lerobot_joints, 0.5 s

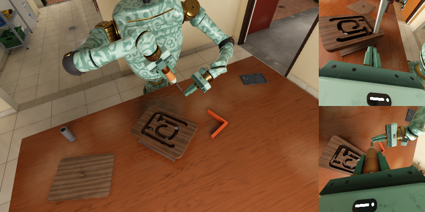R joints 104 37 -80 113 132 -91 105, 421 -47 339, 0 42 -91, 0 91 42, 34. L joints 39 41 -46 110 113 -65 145, 420 46 164, 0 -88 -47, -100 0 0, 2. Torso joints 317. Base. Camera 1014 -264 840, -64 16 -75, 37 92 -11
{"right_j1.pos": 103.9, "right_j2.pos": 36.6, "right_j3.pos": -79.7, "right_j4.pos": 113.4, "right_j5.pos": 132.3, "right_j6.pos": -91.1, "right_j7.pos": 105.2, "right_grip.pos": 31, "left_j1.pos": 38.6, "left_j2.pos": 41.0, "left_j3.pos": -46.5, "left_j4.pos": 110.4, "left_j5.pos": 112.9, "left_j6.pos": -64.7, "left_j7.pos": 145.2, "left_grip.pos": 2, "t1.pos": 316.9, "forward.pos": 0.0, "left.pos": 0.0, "turn_left.pos": 0.0}

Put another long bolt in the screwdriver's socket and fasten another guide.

{"right_j1.pos": 104.0, "right_j2.pos": 36.7, "right_j3.pos": -79.6, "right_j4.pos": 113.5, "right_j5.pos": 132.4, "right_j6.pos": -91.1, "right_j7.pos": 105.2, "right_grip.pos": 22, "left_j1.pos": 42.4, "left_j2.pos": 39.8, "left_j3.pos": -47.8, "left_j4.pos": 112.3, "left_j5.pos": 111.5, "left_j6.pos": -65.0, "left_j7.pos": 151.0, "left_grip.pos": 4, "t1.pos": 317.0, "forward.pos": 0.0, "left.pos": 0.0, "turn_left.pos": 0.0}
